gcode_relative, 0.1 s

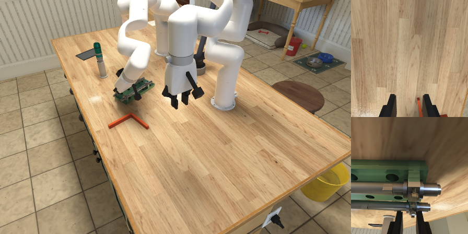R 501 51 72, 19 -60 -78, 93 36 -4, 18. L 423 501 269, 0 0 -100, 100 7 0, 34. Camera 769 1074 771, -38 -65 -66, -87 50 0

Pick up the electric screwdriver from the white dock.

T1 G91 G1 X0.3 Y-12.6 Z10.2 A1.9 B0.1 C-1.6 S25.3
